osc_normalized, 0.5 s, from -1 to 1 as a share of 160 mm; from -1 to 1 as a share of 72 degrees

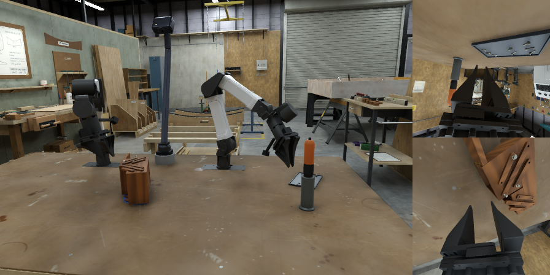R 398 -81 150, 4 22 -97, 0 97 22, 40. L 215 576 70, 63 40 -67, -51 86 3, 16. Camera 1331 450 419, -96 -17 -21, -17 99 -3

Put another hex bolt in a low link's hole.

[0.000, 0.000, 0.000, 0.000, 0.000, 0.000, -0.07, -0.171, 0.370, -0.207, -0.028, 0.024, 0.075, 0.58]
